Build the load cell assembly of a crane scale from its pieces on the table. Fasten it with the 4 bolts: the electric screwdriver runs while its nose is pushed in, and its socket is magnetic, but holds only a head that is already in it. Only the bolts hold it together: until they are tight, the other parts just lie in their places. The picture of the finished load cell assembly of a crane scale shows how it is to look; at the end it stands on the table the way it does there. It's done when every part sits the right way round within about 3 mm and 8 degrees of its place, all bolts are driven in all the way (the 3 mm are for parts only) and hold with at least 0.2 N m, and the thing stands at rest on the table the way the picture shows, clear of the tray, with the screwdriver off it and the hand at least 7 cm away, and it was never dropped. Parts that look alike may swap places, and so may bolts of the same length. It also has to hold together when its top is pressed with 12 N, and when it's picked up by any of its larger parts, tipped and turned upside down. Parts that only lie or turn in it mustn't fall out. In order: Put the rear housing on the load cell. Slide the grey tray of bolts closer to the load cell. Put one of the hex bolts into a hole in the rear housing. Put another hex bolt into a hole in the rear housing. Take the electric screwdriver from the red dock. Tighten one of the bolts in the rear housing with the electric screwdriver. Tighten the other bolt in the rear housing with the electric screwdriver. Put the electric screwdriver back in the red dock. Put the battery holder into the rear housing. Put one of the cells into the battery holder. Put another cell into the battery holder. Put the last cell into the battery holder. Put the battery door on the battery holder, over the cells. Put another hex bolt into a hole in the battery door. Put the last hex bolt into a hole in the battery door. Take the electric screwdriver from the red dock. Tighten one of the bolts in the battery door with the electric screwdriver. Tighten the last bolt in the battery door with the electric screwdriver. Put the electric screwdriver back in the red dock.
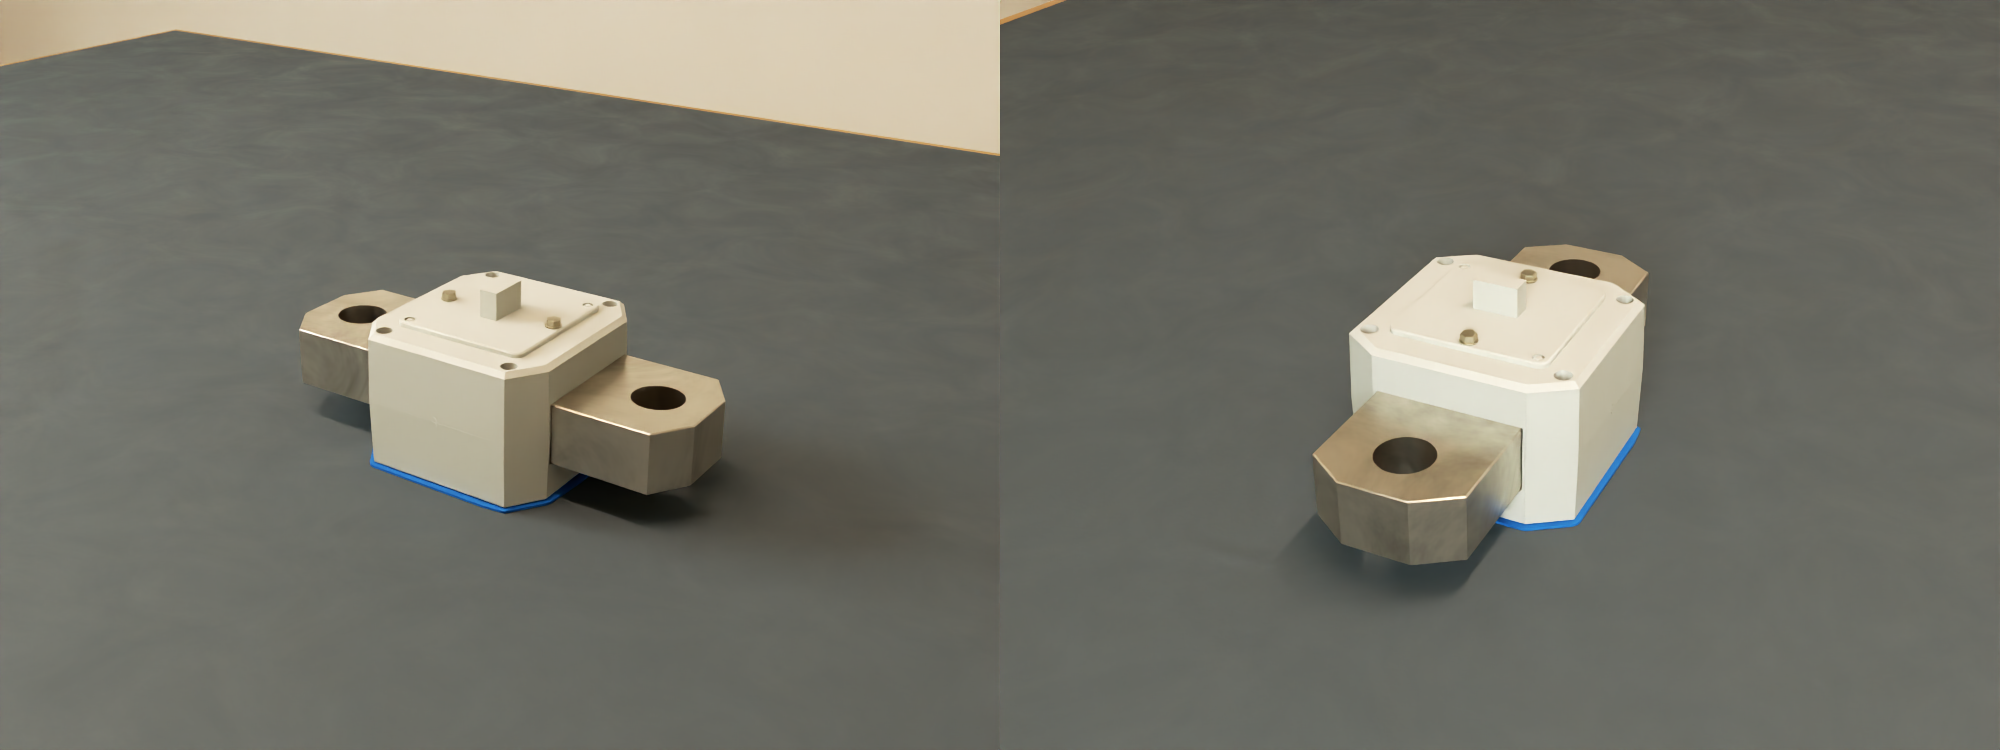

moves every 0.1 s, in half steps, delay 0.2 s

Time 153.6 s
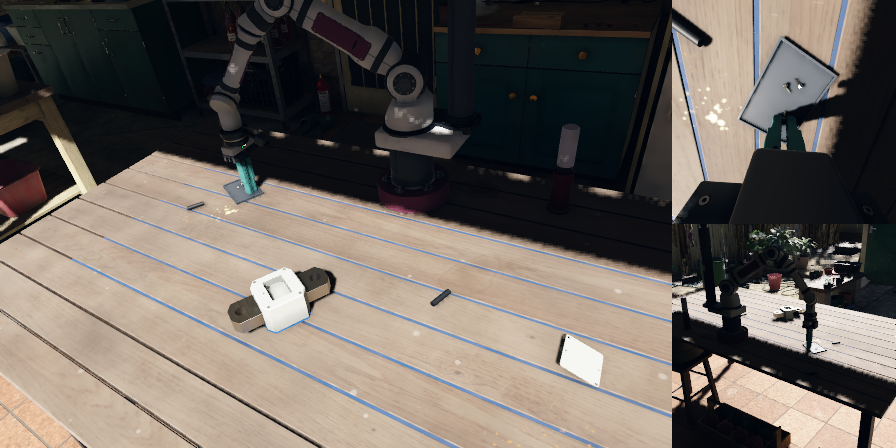C536 R424660517500600499556500583006

R498472499
R498480499
hold
hold
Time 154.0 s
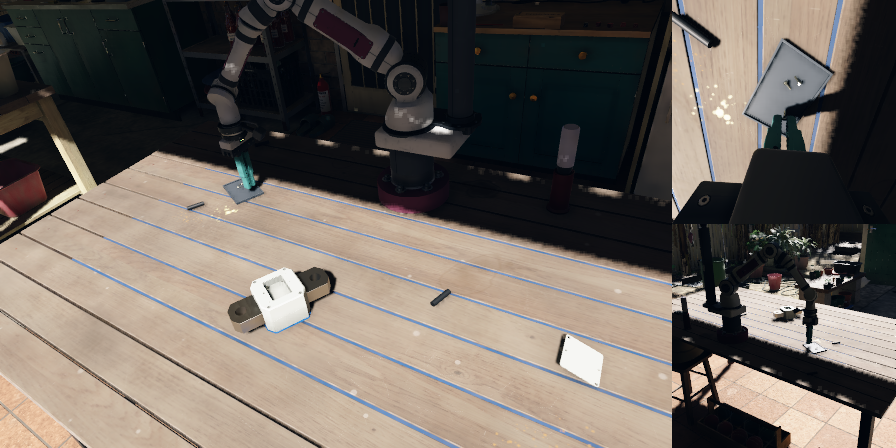C536 R424654517500600499556500583006

hold
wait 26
R502498494499500498500
R510494474494500492500
R519488451490500484500
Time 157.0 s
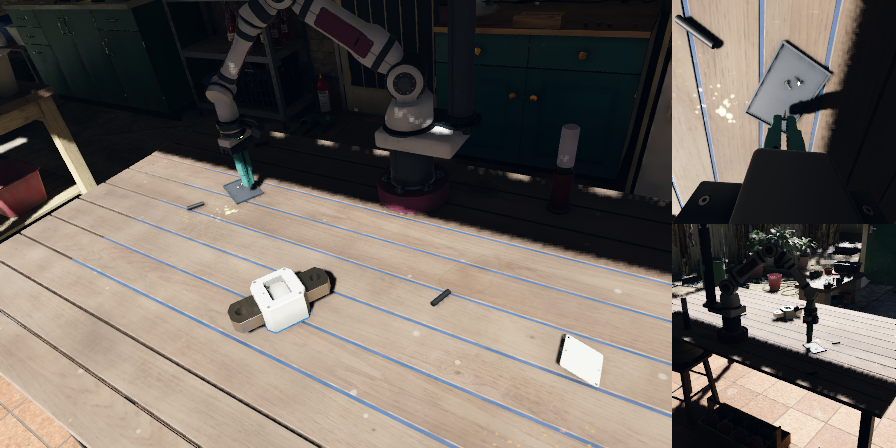C536 R424654517501600499556500583006

R523484430485500479500
R527482416484500476500
R530478407481500473500
R534472402478500470500
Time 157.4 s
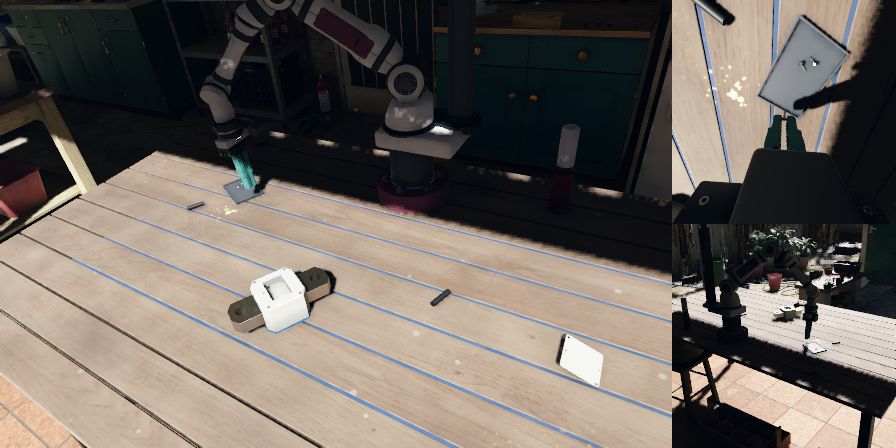C536 R428651505512599492556500583006

R537472398476500468500
R537476398476500468500
R536480400478500468500
R537484398478500468500
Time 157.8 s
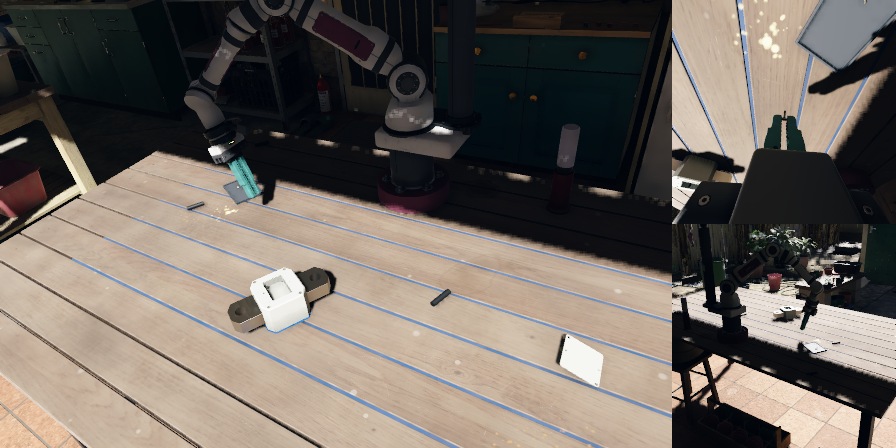C536 R435645485532592479556500583006

R537486398476500468500
R536484400476500468500
R534484402476500468500
R534484402476500468500
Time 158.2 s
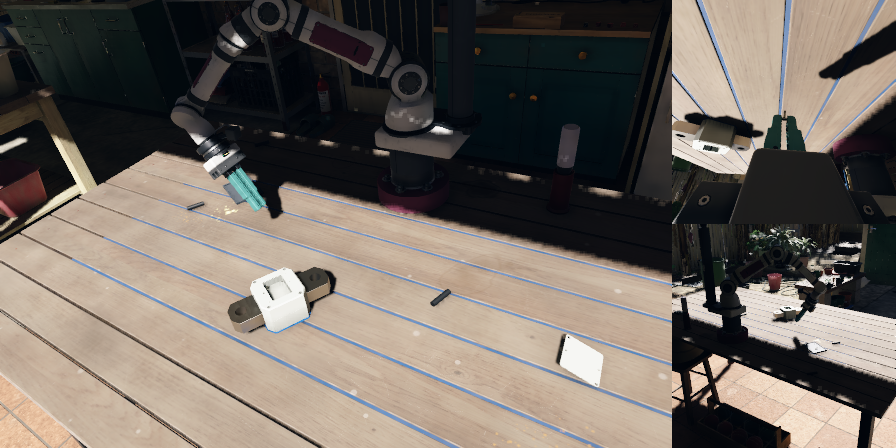C536 R442642465551579466556500583006

R536484402476502468500
R536484400478502468500
R534484402478502468500
R533486403476502468500
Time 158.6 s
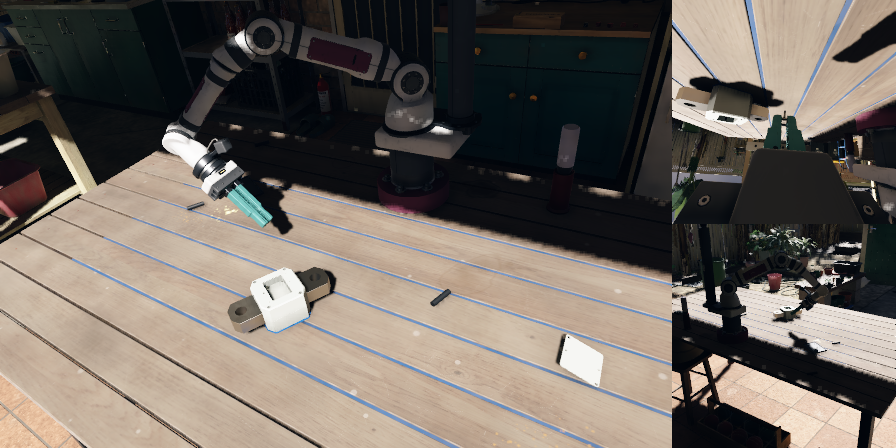C536 R449638444567560456555500583006

R533488403476500468500
R533494405478500470500
R529502417481502473500
R523512436485502479500
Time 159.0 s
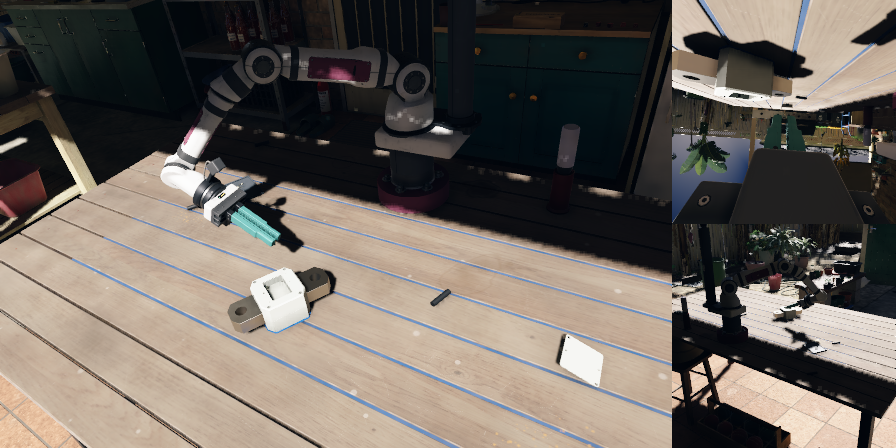C536 R456636424578536449555500584006

R516520461491502487500
R508522481494502492500
hold
R501504498500502500500
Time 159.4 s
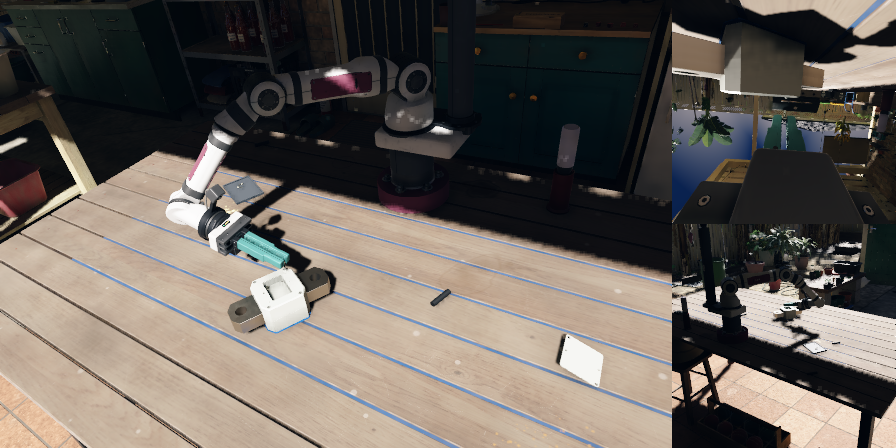C536 R460638413582521447555500584006

hold
hold
hold
hold
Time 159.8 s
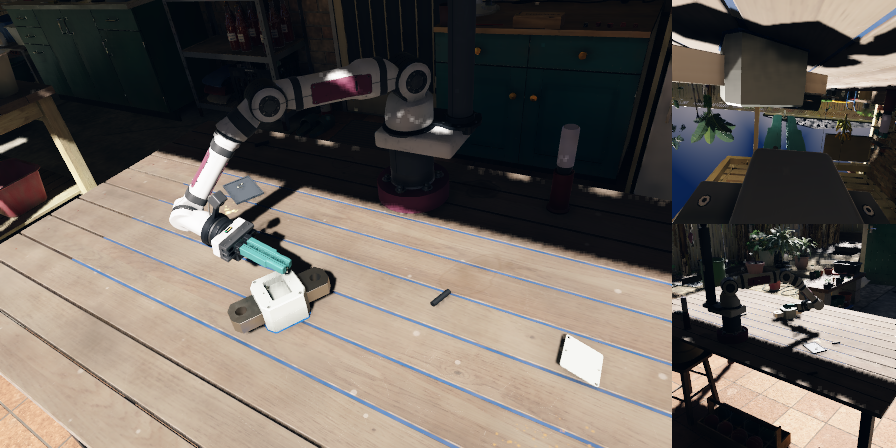C536 R460639413581521446556500583006

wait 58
R500504500
R500506500498500501500
R500508500497500503500
R500506500
R500504500
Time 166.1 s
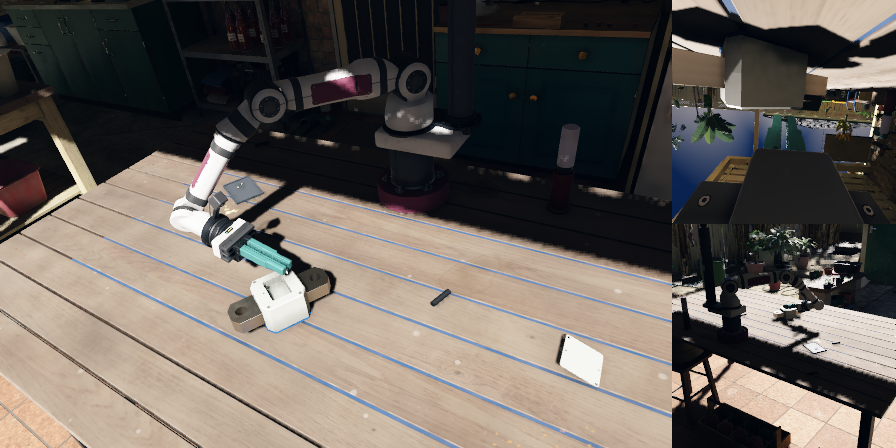C536 R460640413581521446555501583006

R502504501
R502504501
hold
R500504500
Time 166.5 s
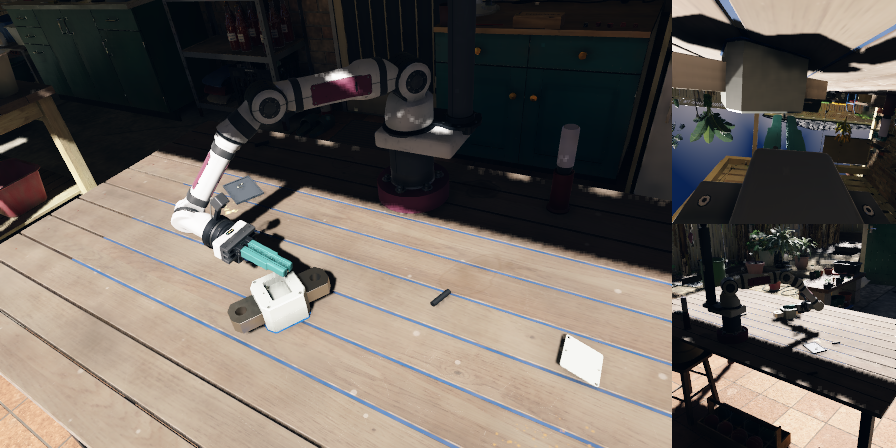C536 R461641413581521445556502583006

hold
hold
R500500500
hold
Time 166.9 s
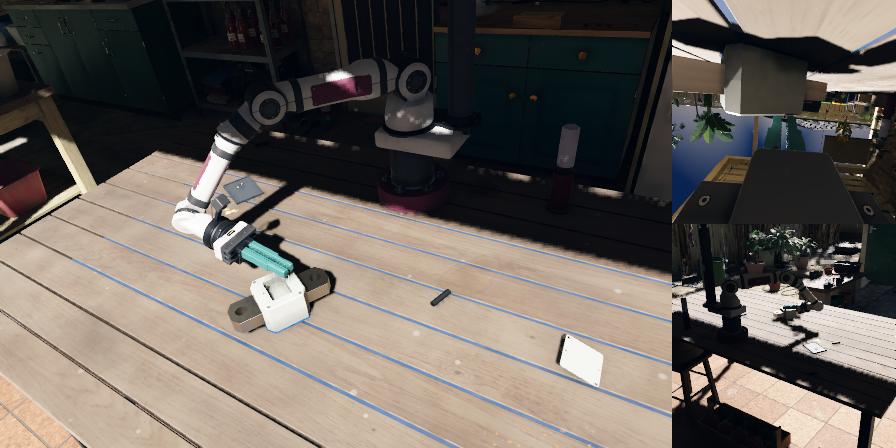C536 R461642413581521445556502583006

hold
hold
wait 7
R500500500500500500507
hold
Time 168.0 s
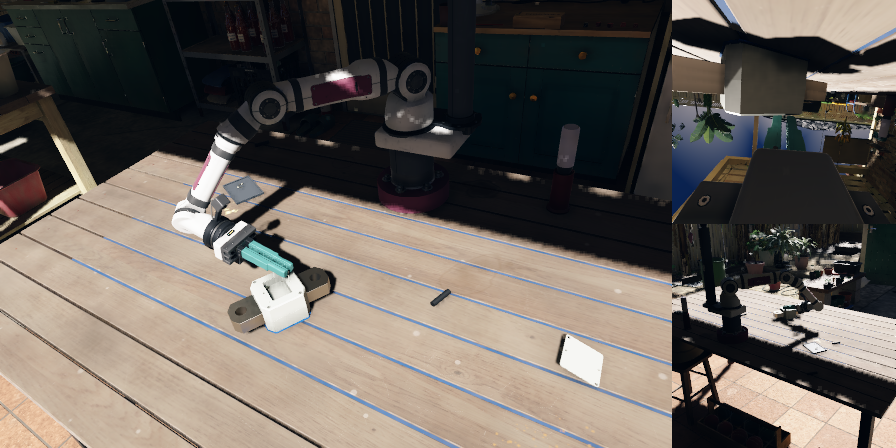C536 R461642413581521445556502583006

hold
hold
R500500500500500500505
R500488500
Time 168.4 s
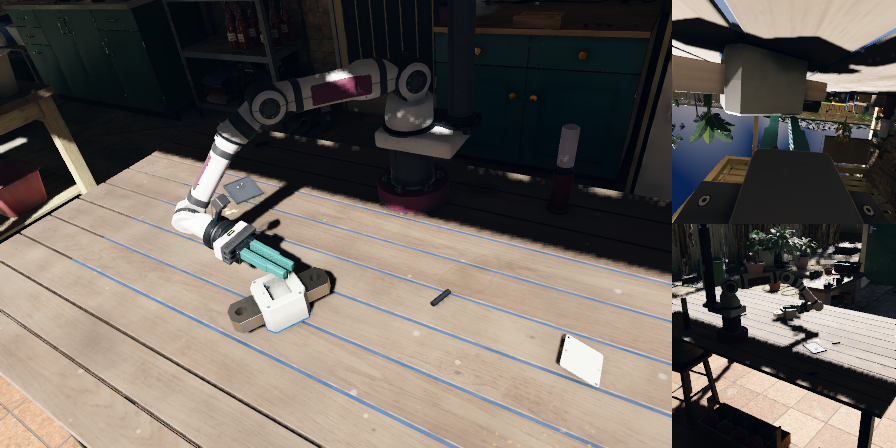C536 R461642413581521445556502583013

R500470500
R502458501503496505500
R506454500507488512500
R506464502511482520500
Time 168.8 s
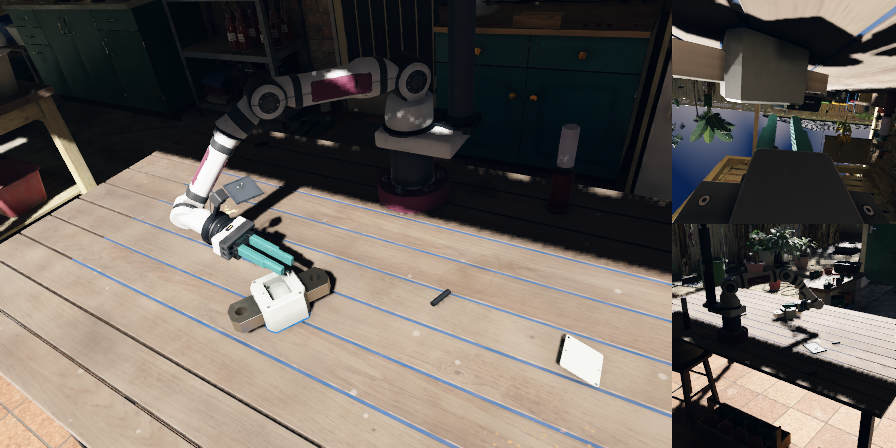C536 R461637413581523446555502584018

R505480504513478525500
R505492504513478525500
R505498506512478524504
R505500506511476526500
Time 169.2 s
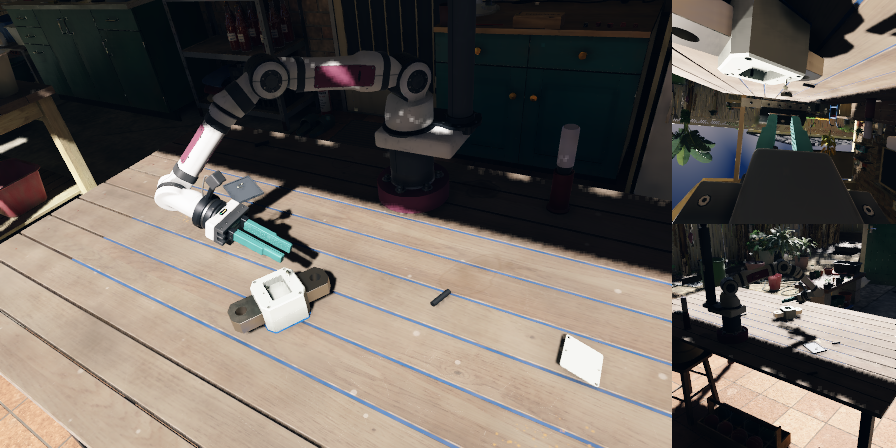C536 R462631413583540461542502591018

R503500503510476528500
R501500502508478528500
R501500502508478528500
R501502502506476529500
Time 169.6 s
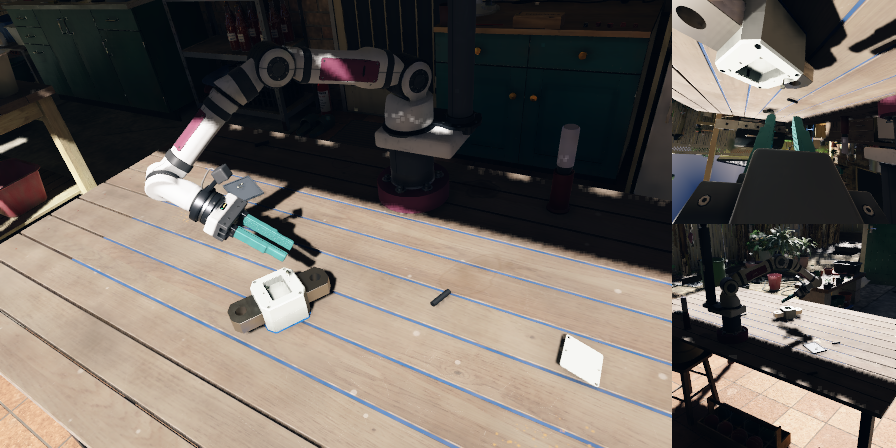C536 R463632414578558477526502596022

R499502504506476529500
R499504504504478528503
R499504502503478530500
R499504502502478530500
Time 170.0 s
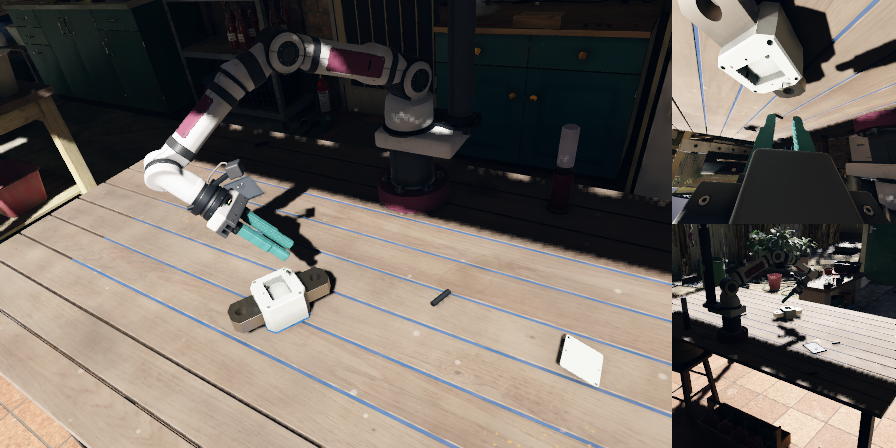C536 R463632415567574492509502600022

R498504501502478530495
R498506501500478529500
R498506501498478529496
R498506499498478529500
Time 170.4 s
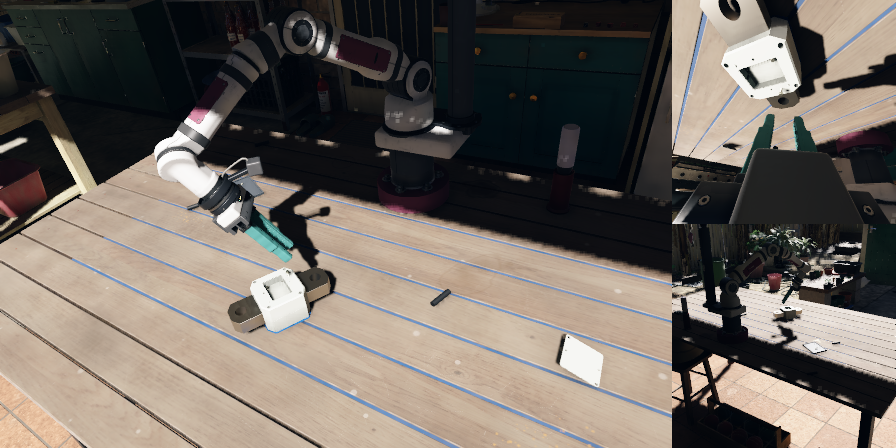C536 R463634415550587502493501600020

R498506499497478530500
R498508499495476530500
R497508497493476529500
R497510495492478527500
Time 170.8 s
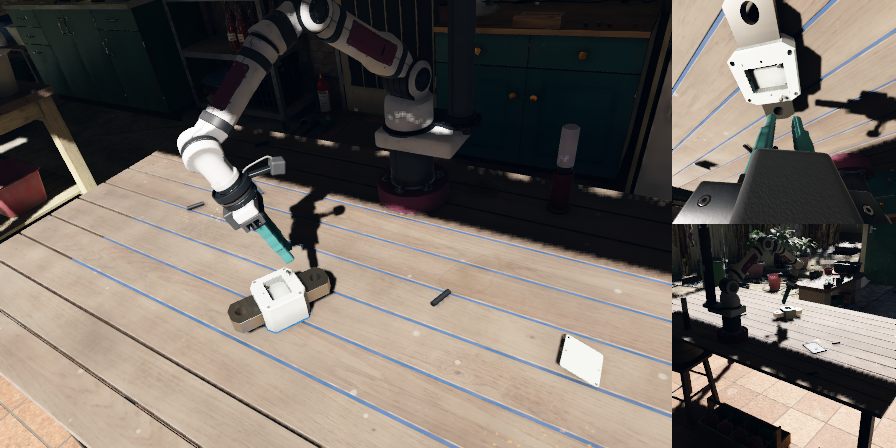C536 R462635416529595506476501597021

R497512495492478527500
R497512497493480525500
R499510498491482522500
R498510499493486517500
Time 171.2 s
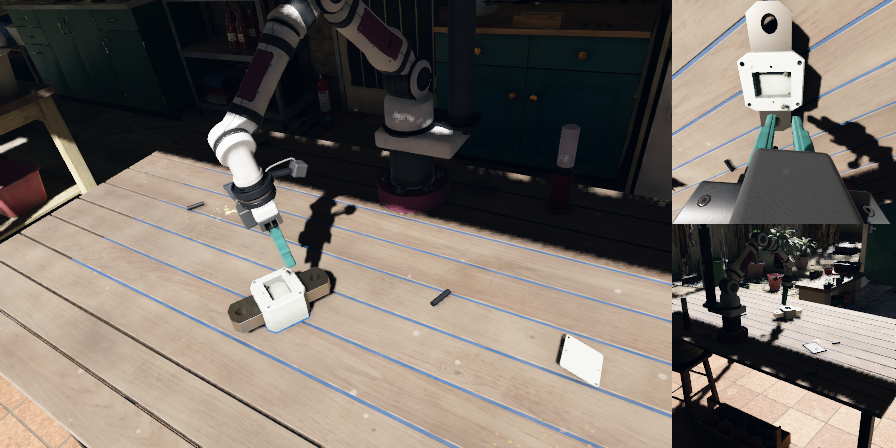C536 R462638415510599504461500592021

R500510500495492511500
R500506500498496506500
R500502500499498502500
hold
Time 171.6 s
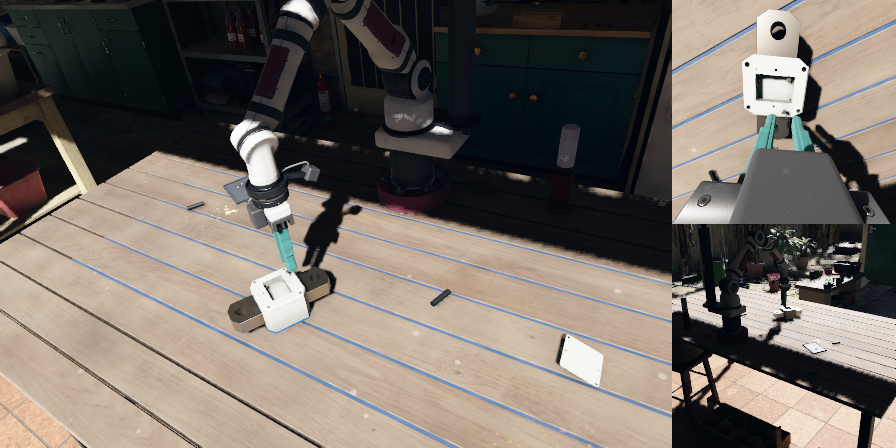C536 R462640415500600500454500589021

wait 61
R500500500500500500492
R498506499
R499514498498500499500
R499516496
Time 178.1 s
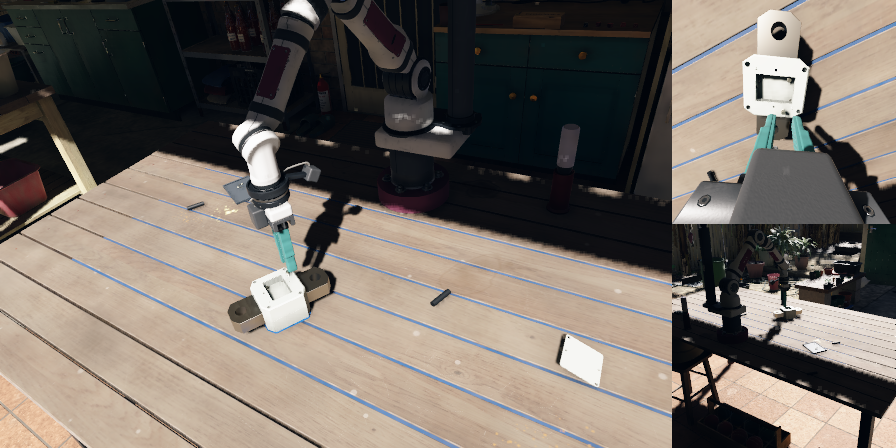C536 R462640415500600500454500589017

R499512496
R499506498
hold
R502500501500500500503
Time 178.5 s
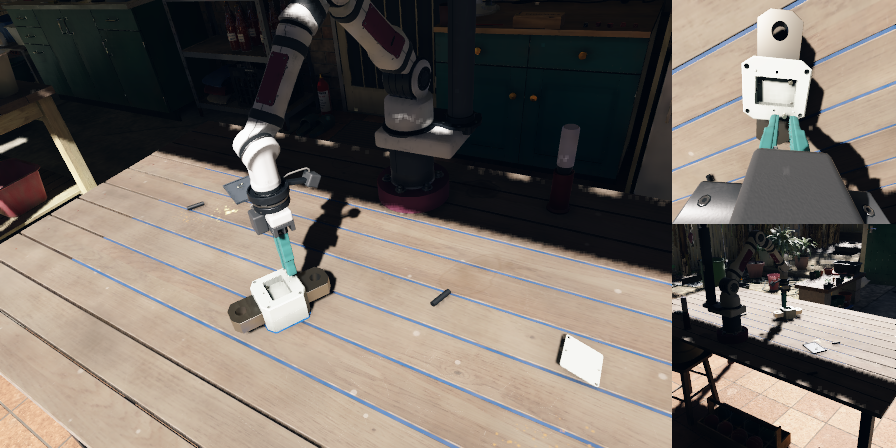C536 R461643414501600499454501589013

hold
R500500500
R500500500500500500496
hold
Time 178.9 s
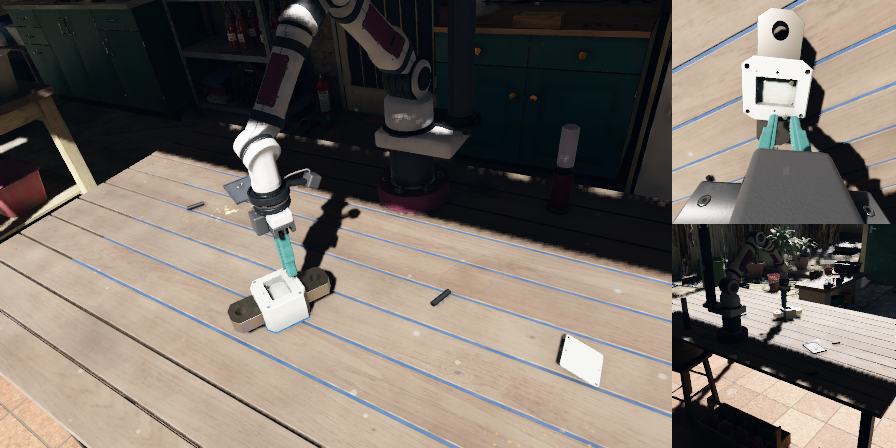C536 R462643414501600499454501589016

R500500500
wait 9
R499500502
hold
hold
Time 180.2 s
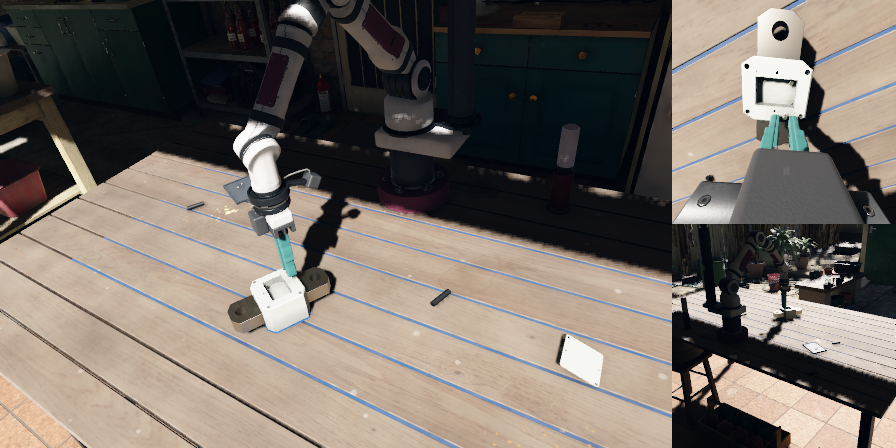C536 R461643414501600499454501589012

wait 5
R500500500500500500495
hold
hold
hold
R500500500500500500497
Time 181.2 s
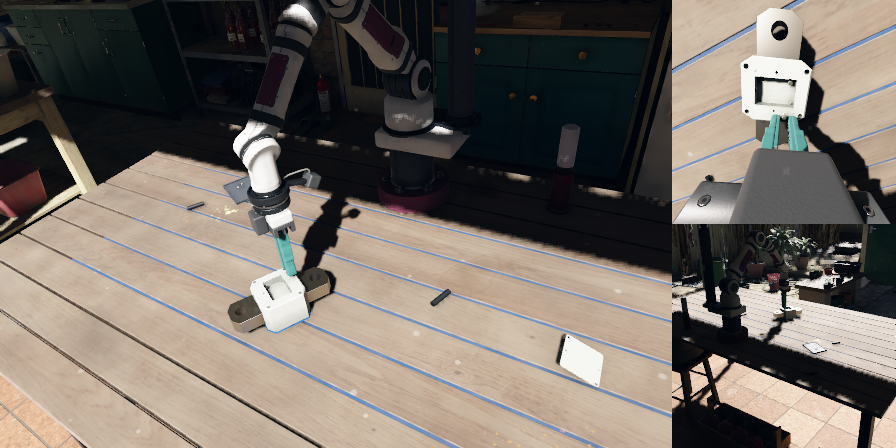C536 R461643414501600499454501589006

hold
hold
hold
hold
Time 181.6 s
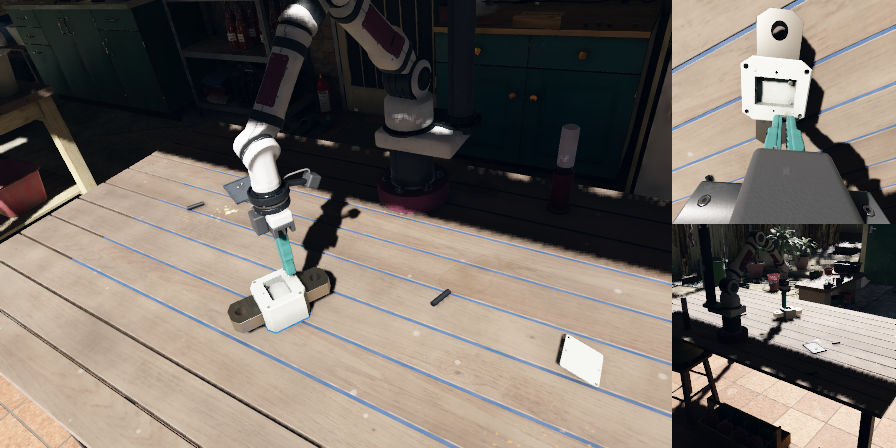C536 R461643414501600499454501589005

hold
hold
hold
hold
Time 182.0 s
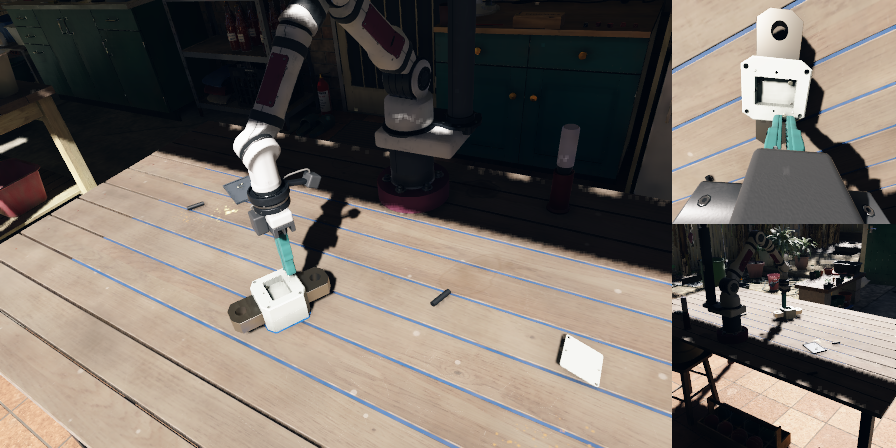C536 R461643414501600499454501589005

hold
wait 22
R497496497496500499500
R494490492492500498500
R489490486485500493500
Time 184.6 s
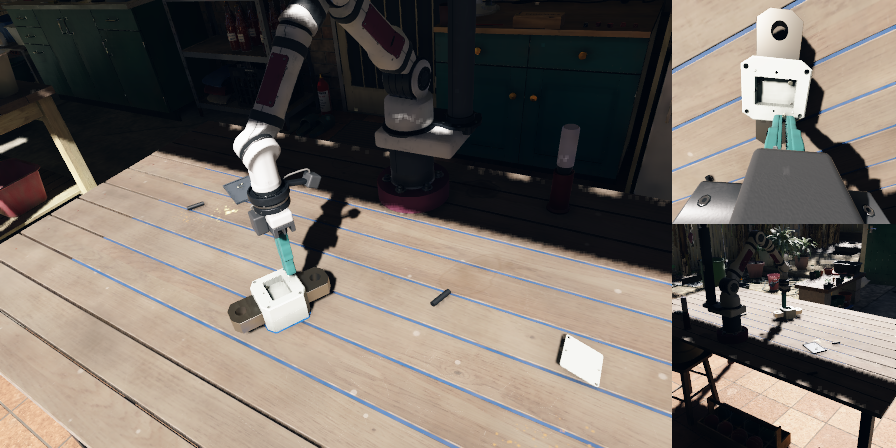C536 R461643414501600499454501589005

R484496476479500487500
R479500471473500486500
R478500468469500484500
R479500471470500487500
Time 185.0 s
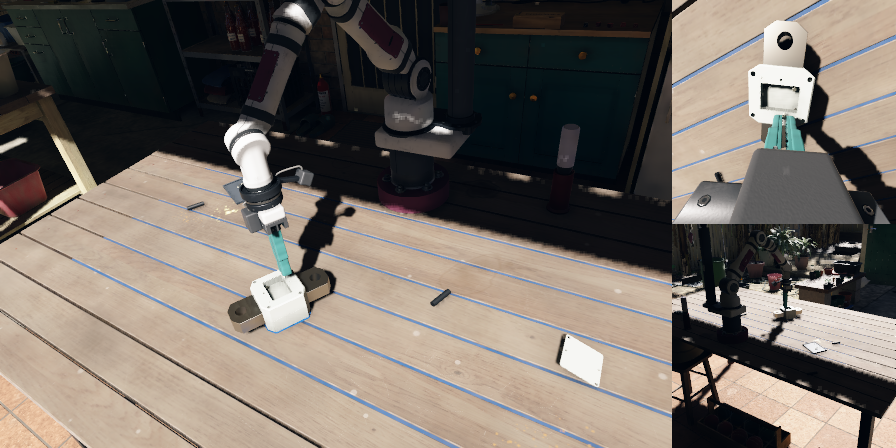C536 R459641410507599487455515588005

R480500475472500488500
R487508481479500492500
R493518488
R500518494496500499500
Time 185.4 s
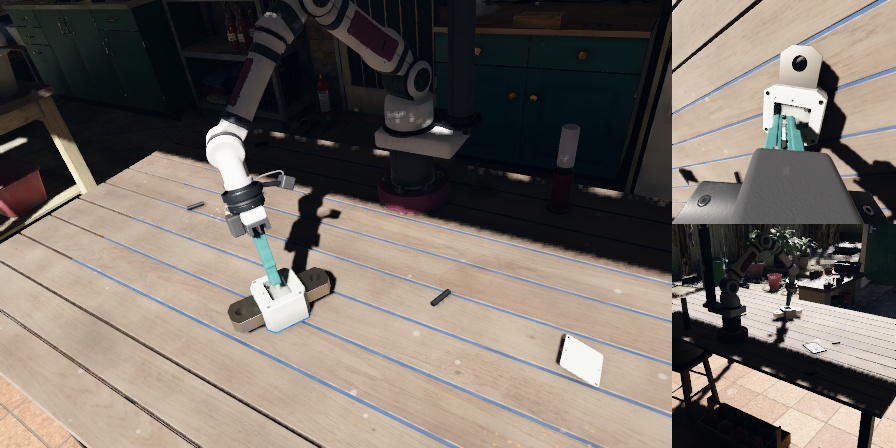C536 R455642405517593468457536583005

R501510498
hold
hold
hold
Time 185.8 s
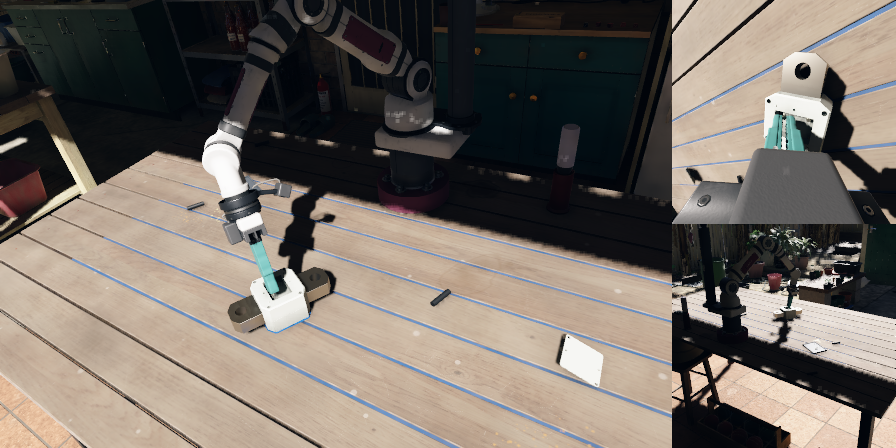C536 R454644403518592465457539581005

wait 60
R502504501
R502508501502500501500
R502508499
R501506498
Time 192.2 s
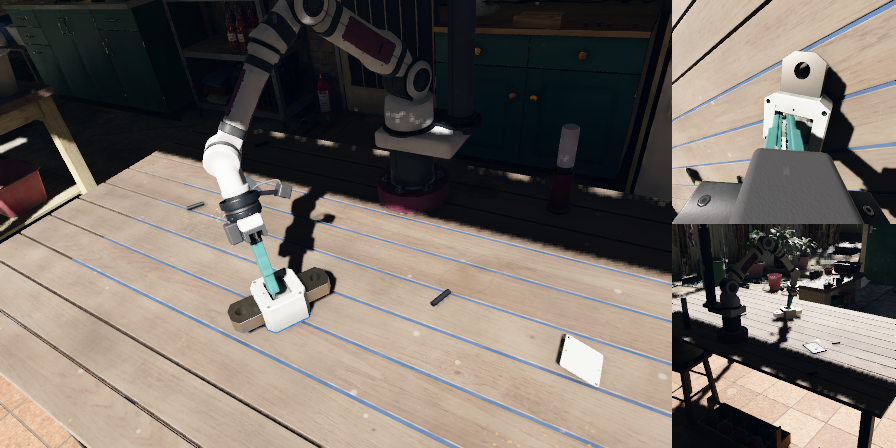C536 R455645404518592466457539582005

R499506498
R499506498
hold
hold
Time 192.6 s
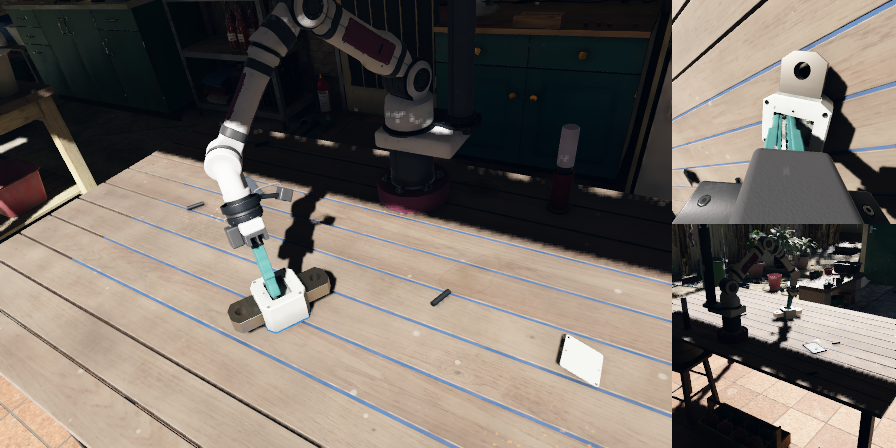C536 R455646403518592466457538582005

hold
hold
hold
hold
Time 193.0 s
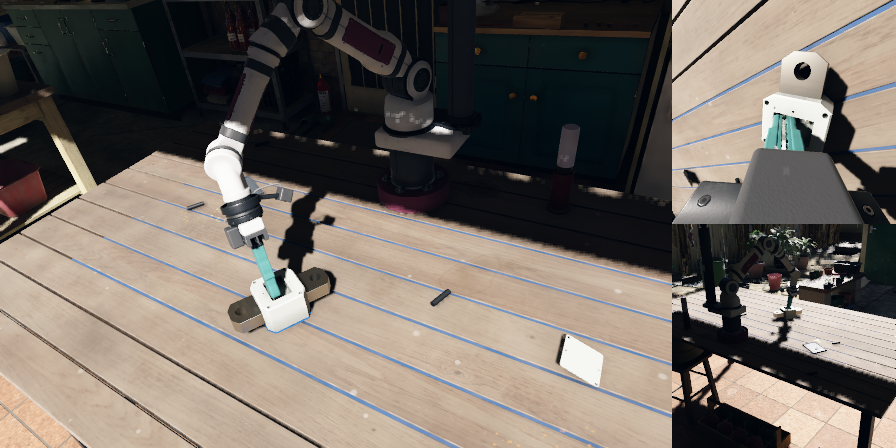C536 R455646403518592466457538582005

hold
hold
hold
hold
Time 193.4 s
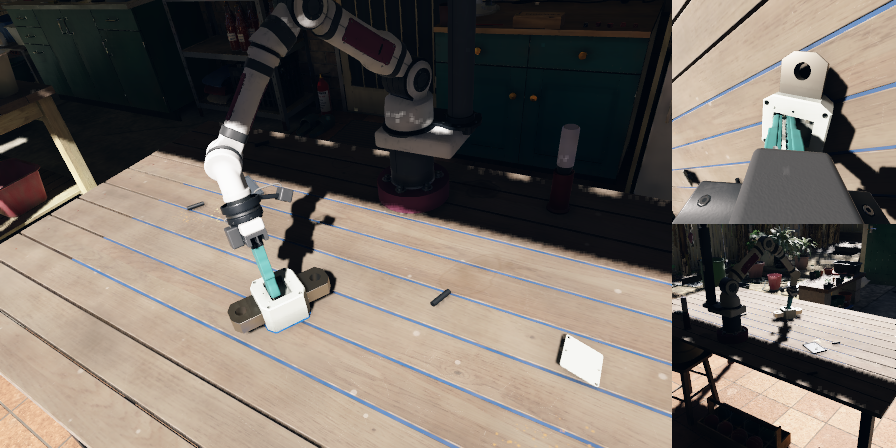C536 R455646403518592466457538582005

hold
R502502499
R503502497
R504502495
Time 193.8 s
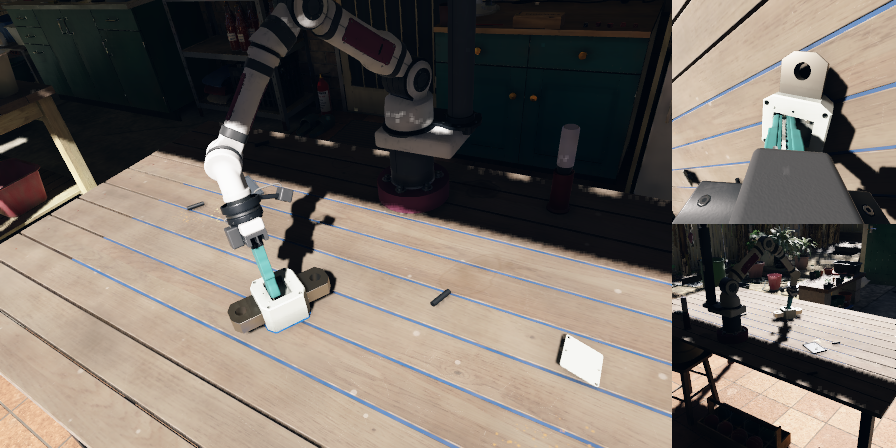C536 R455646403518592466457538582005

R501502496
R499502496
hold
hold
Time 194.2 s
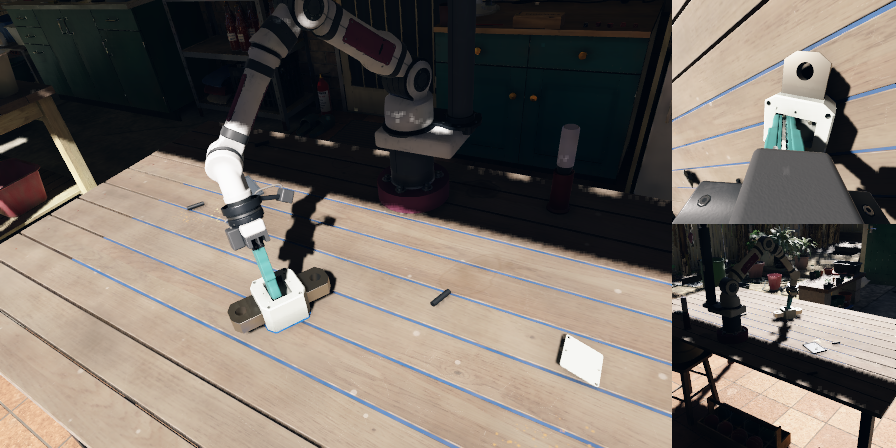C536 R455646402518592466457538582005

R500500500
R502500501
R504500501
R504502501
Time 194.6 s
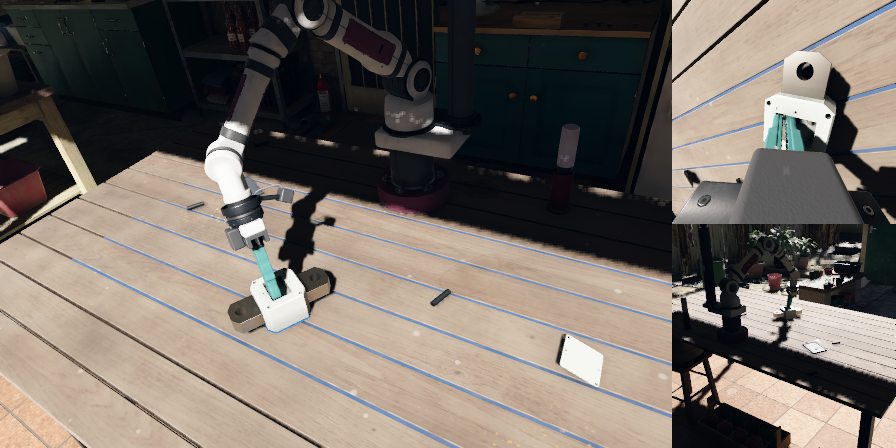C536 R455646402518592466457538582005

R504502501
R502500501
hold
R498502501
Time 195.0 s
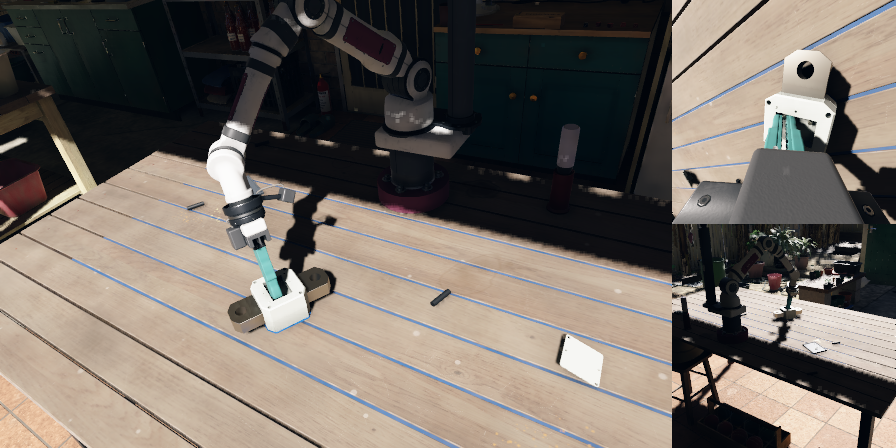C536 R456646402517592466457538582005

hold
R498502501
R498500501
R499500502
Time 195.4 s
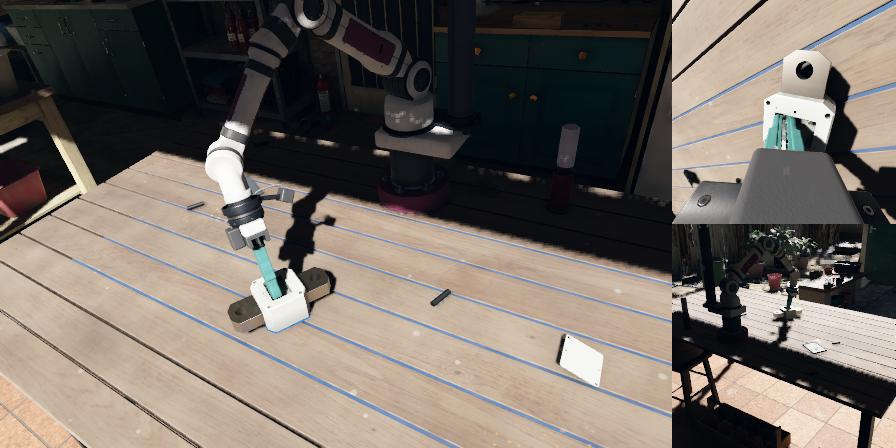C536 R455647403518592466457539582005

R501502502
hold
hold
hold
